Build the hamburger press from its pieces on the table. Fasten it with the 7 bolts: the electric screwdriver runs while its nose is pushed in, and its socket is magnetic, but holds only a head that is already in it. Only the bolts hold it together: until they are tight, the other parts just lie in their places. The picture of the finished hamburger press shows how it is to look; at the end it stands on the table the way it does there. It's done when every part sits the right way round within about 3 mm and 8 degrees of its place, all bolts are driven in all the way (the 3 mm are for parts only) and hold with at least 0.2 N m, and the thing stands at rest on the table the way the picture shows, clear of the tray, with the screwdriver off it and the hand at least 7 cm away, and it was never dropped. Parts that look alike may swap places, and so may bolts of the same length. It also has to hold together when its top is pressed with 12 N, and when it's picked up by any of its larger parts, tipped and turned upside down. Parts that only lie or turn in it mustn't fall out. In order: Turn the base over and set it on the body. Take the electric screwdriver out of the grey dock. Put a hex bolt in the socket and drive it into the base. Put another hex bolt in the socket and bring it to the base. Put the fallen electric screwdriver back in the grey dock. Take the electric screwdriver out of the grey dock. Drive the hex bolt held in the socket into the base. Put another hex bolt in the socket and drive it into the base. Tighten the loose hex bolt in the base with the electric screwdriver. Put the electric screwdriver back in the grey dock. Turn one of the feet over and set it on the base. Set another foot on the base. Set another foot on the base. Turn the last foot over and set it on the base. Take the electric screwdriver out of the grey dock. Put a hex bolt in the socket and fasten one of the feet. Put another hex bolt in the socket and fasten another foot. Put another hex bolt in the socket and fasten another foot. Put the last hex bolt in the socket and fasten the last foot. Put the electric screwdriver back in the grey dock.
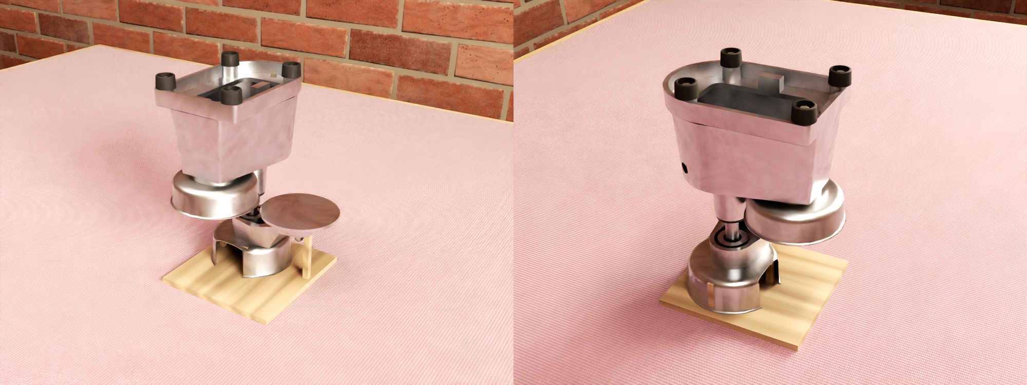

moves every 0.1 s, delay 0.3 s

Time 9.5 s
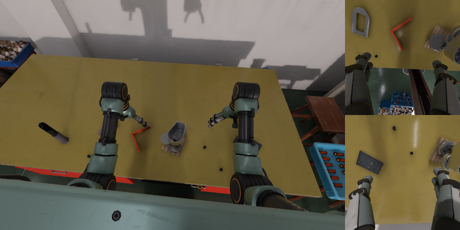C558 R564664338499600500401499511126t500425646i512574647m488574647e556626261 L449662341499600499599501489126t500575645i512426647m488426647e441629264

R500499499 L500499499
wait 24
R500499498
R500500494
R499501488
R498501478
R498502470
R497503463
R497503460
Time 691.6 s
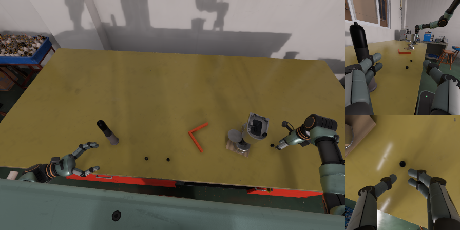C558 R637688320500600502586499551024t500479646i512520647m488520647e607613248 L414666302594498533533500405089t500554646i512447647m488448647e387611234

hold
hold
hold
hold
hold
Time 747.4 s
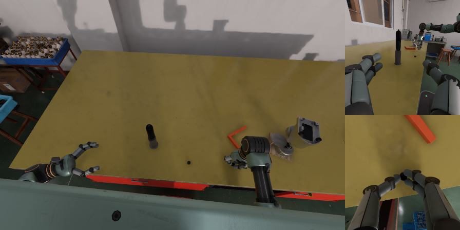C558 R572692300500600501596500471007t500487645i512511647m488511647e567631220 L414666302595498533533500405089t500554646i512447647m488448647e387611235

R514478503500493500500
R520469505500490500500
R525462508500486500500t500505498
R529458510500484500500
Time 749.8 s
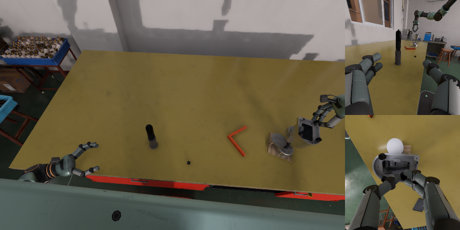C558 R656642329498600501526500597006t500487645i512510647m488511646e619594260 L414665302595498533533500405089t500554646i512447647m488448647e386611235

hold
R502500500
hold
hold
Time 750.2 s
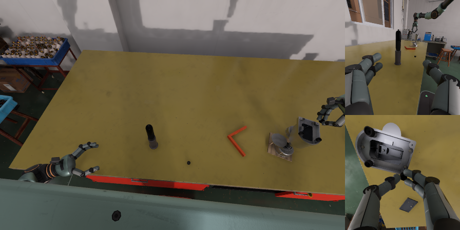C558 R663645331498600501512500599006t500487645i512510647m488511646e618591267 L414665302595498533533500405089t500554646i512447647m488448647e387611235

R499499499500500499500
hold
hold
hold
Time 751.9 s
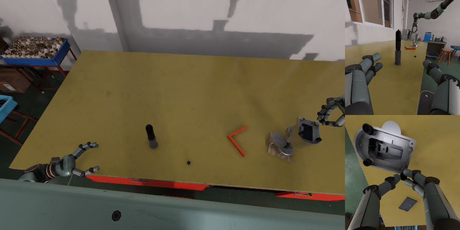C558 R663646331500600501512499599006t500487645i512510647m488511646e618591267 L414665302595498533533500405089t500554646i512447647m488448647e387611235

R499505499
R500501499
hold
hold
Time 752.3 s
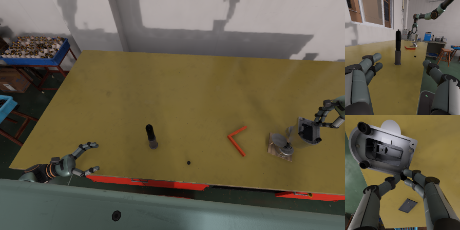C558 R663649332500600501512499599006t500487645i512510647m488511646e617592267 L414665302595498533533500405089t500554646i512447647m488448647e386611235

hold
hold
hold
R500499498
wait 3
R499500499
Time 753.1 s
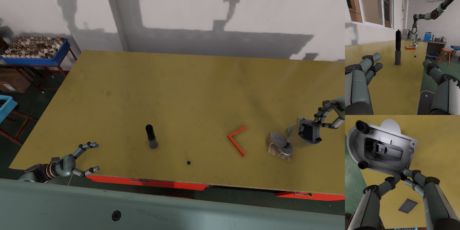C558 R663649331500600501512499599006t500487645i512510647m488511646e617592267 L414665302595498533533500405089t500554646i512447647m488448647e387611235

hold
R499499499
hold
hold
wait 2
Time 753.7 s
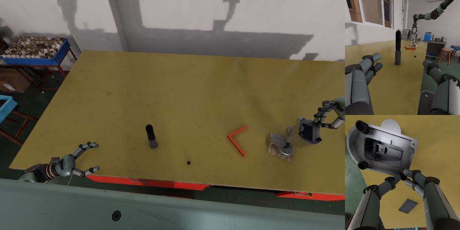C558 R663649331500600501512499599006t500487645i512510647m488511646e617592267 L414665302595498533533500405089t500554646i512447647m488448647e387611235

R500500499
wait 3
Rt500503499i500498499m500498499
Rt500501500i500499500m500499500
Rt500499500i500501500m500501500
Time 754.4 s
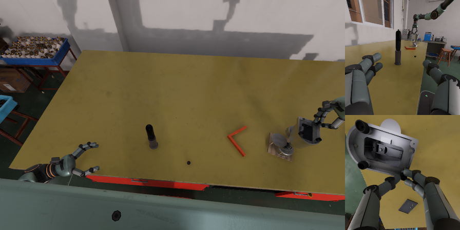C558 R663650331500600501512500599006t500487645i512510647m488511646e617592267 L414665302595498533533500405089t500554646i512447647m488448647e387611235

Rt500497500i500503500m500503500
Rt500496500i500504500m500504500
Rt500495500i500507500m500506500
Rt500495500i500507500m500506500
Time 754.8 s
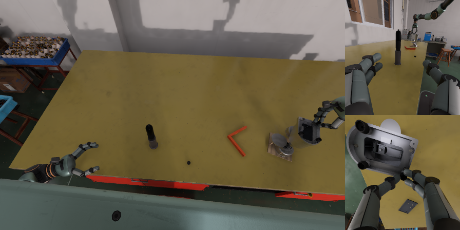C558 R663650331500600501512499599008t500486646i512511647m488512647e617592267 L414665302595498533533500405089t500554646i512447647m488448647e387611235

Rm500504500
hold
hold
hold
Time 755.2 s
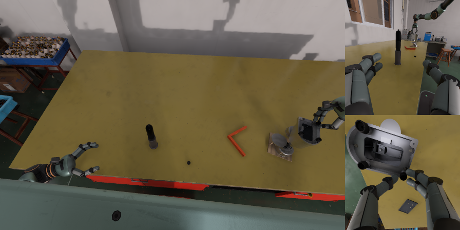C558 R663650331500600501512499599021t500480646i512518647m488518647e617592267 L414665302595498533533500405089t500554646i512447647m488448647e387611235

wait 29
R500498498
R500496498
R500493498
R499489499
R499486499
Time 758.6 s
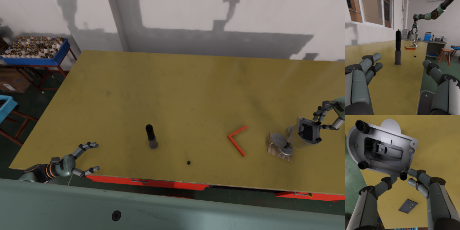C558 R663649331500600501512499599022t500480646i512520647m488519647e617592267 L414665302595498533533500405089t500554646i512447647m488448647e387611235

R500484499
R500486499
R500490499
R499493499
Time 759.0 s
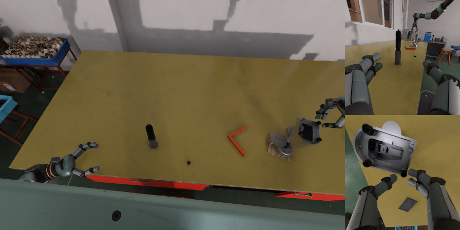C558 R663644331500600501512499599022t500480646i512520647m488519647e618591266 L414665302595498533533500405089t500554646i512447647m488448647e387611235

hold
hold
hold
hold
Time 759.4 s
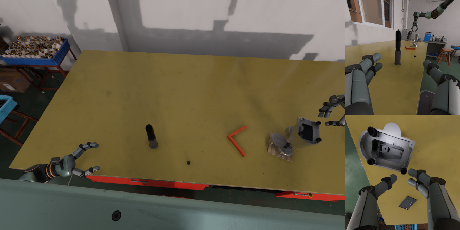C558 R663641331500600501512499599022t500480646i512520647m488519647e618591266 L414665302595498533533500405089t500554646i512447647m488448647e387611235

hold
B500505500
B500517500
B500532499
B499545499
B499555499
B499562499
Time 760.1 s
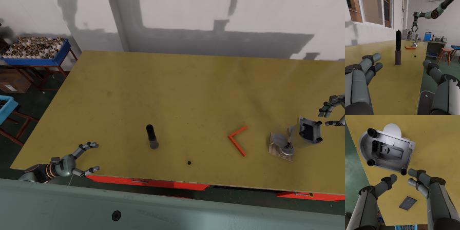C558 R662643331499600501512500599022t500480646i512520647m488519647e614591267 L412665302595499533533501405089t500554646i512447647m488448647e382611235

B499565499
B499564499
B500558499
B500550499
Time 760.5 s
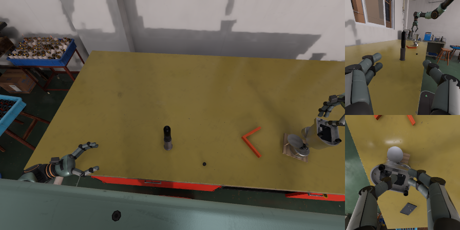C558 R663641331500600501512499599022t500480646i512520647m488519647e615591267 L413666302594498533533500406089t500554646i512447647m488448647e383611235

B499539499
B499525500
hold
hold
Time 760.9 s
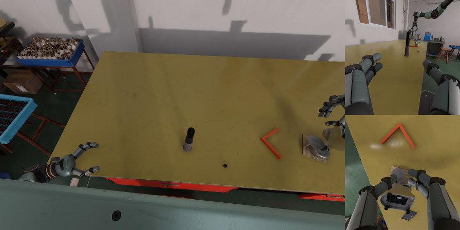C558 R664641331500600500512500599022t500480646i512520647m488519647e618591266 L414666302595498533533500405089t500554646i512447647m488448647e386611235

hold
hold
hold
hold
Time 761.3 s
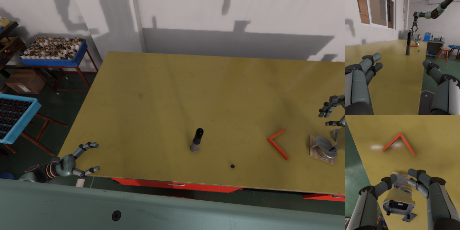C558 R663641331500600501512499599022t500480646i512520647m488519647e619590267 L414665302595498533533500405089t500554646i512447647m488448647e387611235

hold
hold
hold
hold
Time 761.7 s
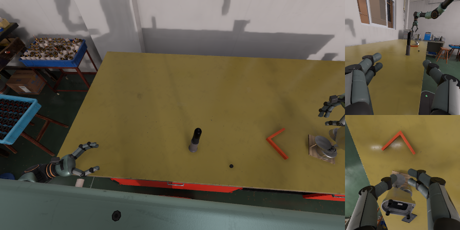C558 R663641331500600501512499599022t500480646i512520647m488519647e619591266 L414666302594498533533500405089t500554646i512447647m488448647e387611235

hold
hold
hold
R496501497
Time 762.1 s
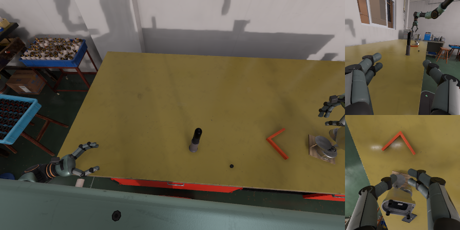C558 R663642331500600501512500599022t500480646i512520647m488519647e618591266 L413665302595498533533500405089t500554646i512447647m488448647e386611235

R491504495500499500500t500499500m500501500
R483509492500497500500
R474513489500496500500
R466518486500495500500
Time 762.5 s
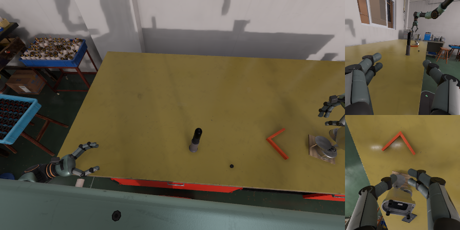C558 R662642331500600500512500599023t500480646i512520647m488519647e619592265 L414666302595498533533500405089t500554646i512447647m488448647e387611235

R462520484500494500500
R460520484500494501500
R459521483500494501500
R458522483500494501500
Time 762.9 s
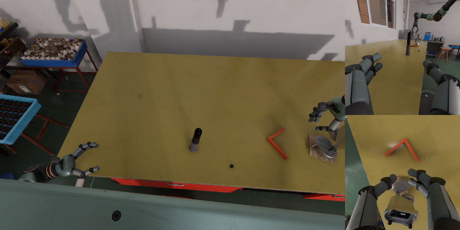C558 R651649327500600500506500600024t500479646i512520647m488520647e618600253 L414665302595498533533500405089t500554646i512447647m488448647e386611235

R459522484500494501500
R458522484500494501500
R459522484500494501500
R458523484500494501500
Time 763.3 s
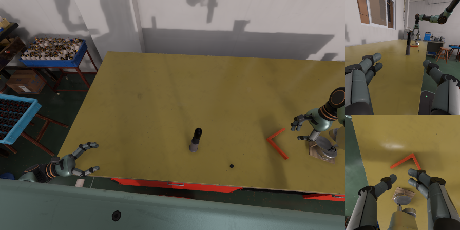C558 R634658320500600500497500600024t500479646i512520647m488520647e615607243 L414665302595498533533500405089t500554646i512447647m488448647e387611235

R458522484500494500500
R460521484500494500500
R460522484500494500500
R460522484500494501500
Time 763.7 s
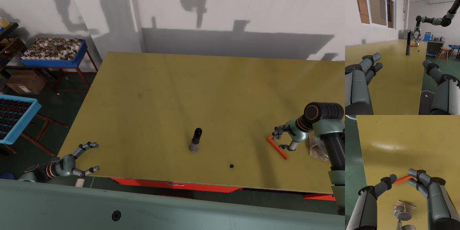C558 R616667314500600500488499599024t500479646i512520647m488520647e608615235 L414665302595498533533500405089t500554646i512447647m488448647e387611235

R459522484500494501500
R460521484500494500500
R459522484500494500500
R463519485500494500500
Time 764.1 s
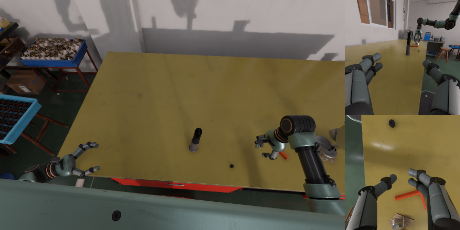C558 R600677308499600500480499598024t500479646i512520647m488520647e595623229 L414666302595498533533500405089t500554646i512447647m488448647e387611235

R468517487500495500500
R478513491500497500500
R486509495500498500500
R494504498
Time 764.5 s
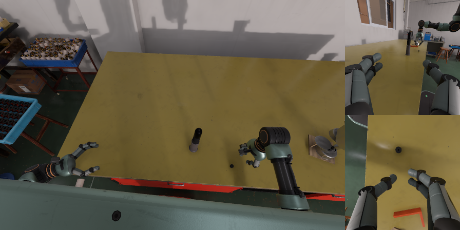C558 R584685302499600500471499596024t500479646i512520647m488520647e578629223 L414666302594498533533500405089t500554646i512447647m488448647e387611235

hold
R500500499
hold
hold
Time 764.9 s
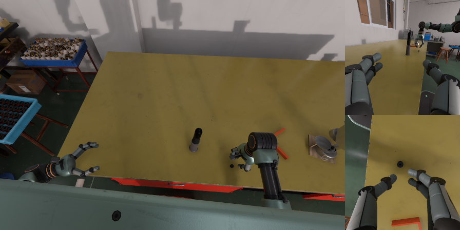C558 R579688301500600500469499595024t500479646i512520647m488520647e573630222 L414666302595498533533500405089t500554646i512447647m488448647e387611235

hold
R501499499
hold
hold
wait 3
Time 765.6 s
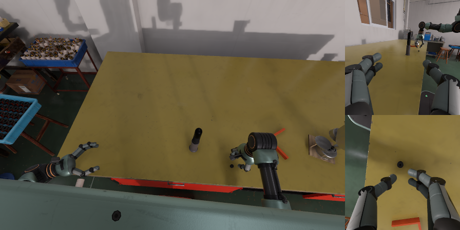C558 R579688301499600500469500595024t500479646i512520647m488520647e573630222 L414666302595498533533500405089t500554646i512447647m488448647e387611235

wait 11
R500500499
R498502498
R496506496
R492510494
R490513493501499500500
R490514493
R493513495
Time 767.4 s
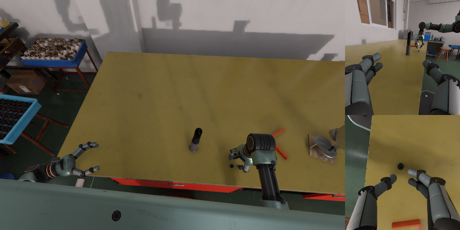C558 R577691300499600500469500595024t500479646i512520647m488520647e570631221 L414666302595498533533500405089t500554646i512447647m488448647e387611235

R496511497
R499509498
R501507498
R501504499
